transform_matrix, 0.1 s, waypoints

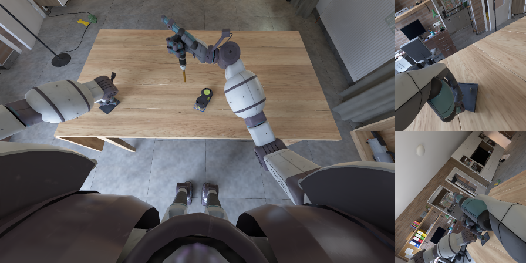R 553 154 1156, -57 82 5, 82 57 2, 0, tips 86 116 98, 32 46 79, 7 44 72. L 552 582 775, 13 1 -99, 5 -100 0, 0, tips 24 -49 133, 28 -65 135, 8 -55 83. Base. Camera 110 3 1503, 36 2 -93, 6 -100 0
right matrix: 0.014 0.820 -0.572 0.553 -0.047 0.572 0.819 0.154 0.999 0.016 0.047 1.156; gripper: 0.000; thumb: 0.086 0.116 0.098; index: 0.032 0.046 0.079; middle: 0.007 0.044 0.072
left matrix: 0.991 0.048 0.125 0.552 0.048 -0.999 0.007 0.582 0.125 -0.001 -0.992 0.775; gripper: 0.000; thumb: 0.024 -0.049 0.133; index: 0.028 -0.065 0.135; middle: 0.008 -0.055 0.083
base: 0.000 0.000 0.000

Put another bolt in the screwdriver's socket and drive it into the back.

right matrix: 0.021 0.821 -0.570 0.552 -0.040 0.571 0.820 0.153 0.999 0.005 0.045 1.156; thumb: 0.083 0.118 0.099; index: 0.032 0.048 0.075; middle: 0.007 0.048 0.069
left matrix: 0.991 0.040 0.125 0.552 0.039 -0.999 0.007 0.583 0.125 -0.002 -0.992 0.775; thumb: 0.024 -0.052 0.132; index: 0.028 -0.063 0.134; middle: 0.008 -0.054 0.084
base: 0.001 0.000 0.000
